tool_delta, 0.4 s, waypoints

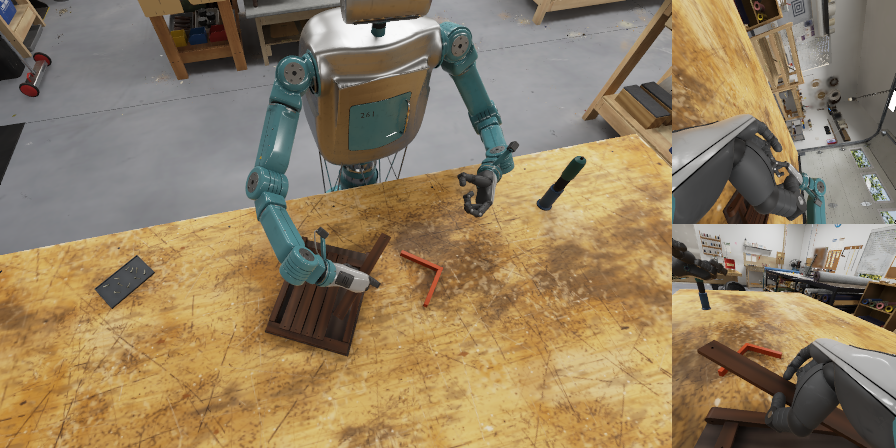R 51 850 387, 29 84 46, 85 0 -53, 13, tips 17 27 107, 18 66 107, 7 45 63. L 301 701 537, -89 -35 -29, -14 -38 91, 26, tips 16 -19 106, 16 -75 108, 7 -44 74. Base. Camera 961, -2 84 54, 100 3 0

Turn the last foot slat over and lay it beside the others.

R431473512517468475487t500506497i501495498m500500500 L500500500500500500499t500499501i500500500m500500500 B500500500
